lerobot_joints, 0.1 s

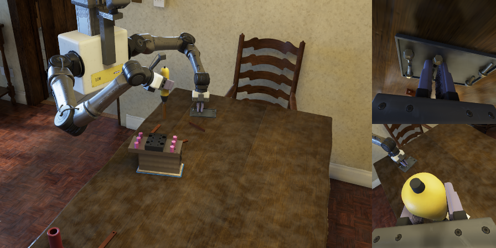R joints 73 32 -39 93 -78 75 -24, 577 -97 405, 16 87 -47, 98 -18 0, 35. L joints 32 81 -56 119 76 -58 -16, 390 398 22, 17 -21 -96, 79 62 0, 10. Torso joints 493. Base. Camera 1512 -1136 1046, -54 67 -51, 77 64 4
{"right_j1.pos": 73.2, "right_j2.pos": 31.8, "right_j3.pos": -39.0, "right_j4.pos": 93.0, "right_j5.pos": -77.9, "right_j6.pos": 75.3, "right_j7.pos": -24.0, "right_grip.pos": 37, "left_j1.pos": 32.4, "left_j2.pos": 81.4, "left_j3.pos": -56.1, "left_j4.pos": 118.9, "left_j5.pos": 76.0, "left_j6.pos": -58.4, "left_j7.pos": -15.8, "left_grip.pos": 11, "t1.pos": 492.7, "forward.pos": 0.0, "left.pos": 0.0, "turn_left.pos": 0.0}

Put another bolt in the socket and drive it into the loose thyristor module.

{"right_j1.pos": 73.3, "right_j2.pos": 31.7, "right_j3.pos": -39.0, "right_j4.pos": 92.9, "right_j5.pos": -77.8, "right_j6.pos": 75.3, "right_j7.pos": -24.0, "right_grip.pos": 21, "left_j1.pos": 31.8, "left_j2.pos": 82.0, "left_j3.pos": -56.3, "left_j4.pos": 118.8, "left_j5.pos": 76.3, "left_j6.pos": -57.6, "left_j7.pos": -16.5, "left_grip.pos": 10, "t1.pos": 492.8, "forward.pos": 0.0, "left.pos": 0.0, "turn_left.pos": 0.0}
